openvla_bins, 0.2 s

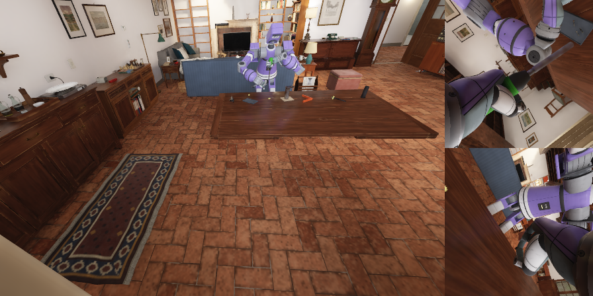R 478 -675 2100, 63 52 58, 5 -78 63, 0, tips 18 41 105, 19 54 107, 6 45 63, -10 42 57. L 454 -789 1793, -31 67 -67, 92 4 -38, 0, tips 17 -39 124, 18 -46 124, 6 -40 74, -10 -39 71. Base. Camera 1571, -5 -80 -59

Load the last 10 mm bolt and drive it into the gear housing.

144 113 124 144 151 121 0 128 128 128 128 128 128 128 128 128 128 128 128 128 128 128 128 128 128 0 128 128 128 128 128 128 128 128 128 128 128 128 128 128 128
